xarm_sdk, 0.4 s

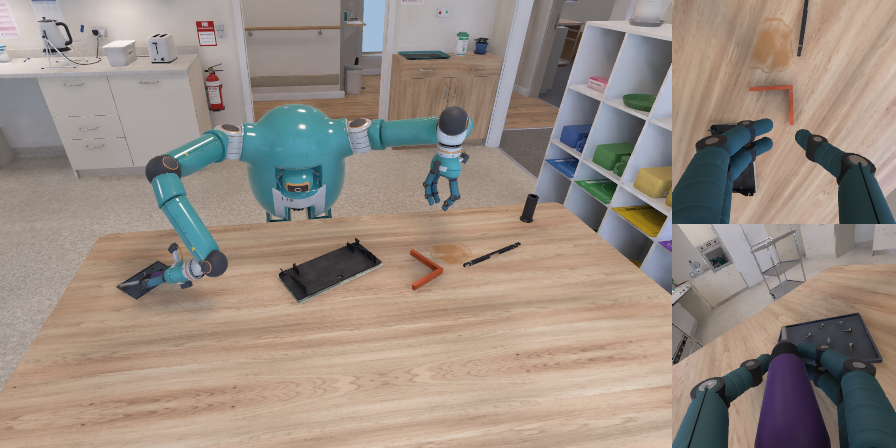R 502 -453 816, -31 -86 -41, -83 46 -31, 24, tips 0 -20 144, 12 22 146, -12 20 145. L 522 379 1022, 0 0 -100, 91 41 0, 24, tips 0 21 145, 12 -20 147, -12 -20 147. Base. Camera 1442 -44 1586, -83 12 -55, 14 99 0
right.set_servo_cartesian([502.5, -452.7, 816.4, -142.7, -58.8, -151.8])
right.set_gripper_position(162)
right.move_thumb(0.0, -20.0, 143.8)
right.move_index(11.5, 22.0, 145.8)
right.move_middle(-11.5, 20.2, 145.3)
left.set_servo_cartesian([521.7, 378.9, 1022.4, 179.9, -0.1, 113.9])
left.set_gripper_position(160)
left.move_thumb(0.0, 20.9, 145.3)
left.move_index(11.5, -20.0, 146.5)
left.move_middle(-11.5, -19.8, 146.7)
base.move(0.0, 0.0, 0.0)

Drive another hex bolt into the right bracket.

right.set_servo_cartesian([502.6, -452.9, 817.5, -136.0, -55.0, -159.3])
right.set_gripper_position(62)
right.move_thumb(0.0, 6.1, 131.6)
right.move_index(11.5, -1.1, 136.8)
right.move_middle(-11.5, -0.9, 136.7)
left.set_servo_cartesian([521.6, 378.9, 1022.5, 179.9, -0.1, 113.9])
left.set_gripper_position(162)
left.move_thumb(0.0, 21.6, 145.4)
left.move_index(11.5, -20.1, 146.5)
left.move_middle(-11.5, -20.6, 146.8)
base.move(0.0, -0.1, 0.0)
